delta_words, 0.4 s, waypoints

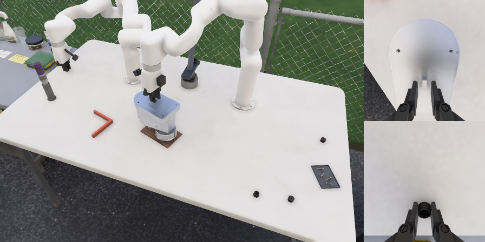R -707 963 1436, 0 100 0, -34 0 -94, 22. L -118 777 936, 0 100 0, 61 0 79, 23. Camera 1010, 0 71 71, 100 0 0

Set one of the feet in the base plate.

R right 11 up 84 near 25 ccw 2 close 21 L right 37 up 14 near 55 ccw 4 open 19
